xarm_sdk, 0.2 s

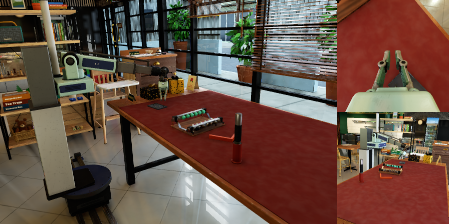R 607 -283 101, -36 -56 -75, -84 54 1, 13. Base. Camera -262 -1909 593, 46 83 -31, 87 -50 -4
arm.set_servo_cartesian([607.1, -283.5, 100.6, 179.0, -41.6, -121.8])
arm.set_gripper_position(119)
base.move(0.0, 0.0, 0.0)

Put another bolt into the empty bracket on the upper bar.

arm.set_servo_cartesian([620.8, -214.4, 87.7, 179.7, -51.1, -122.3])
base.move(0.1, -0.1, 0.0)
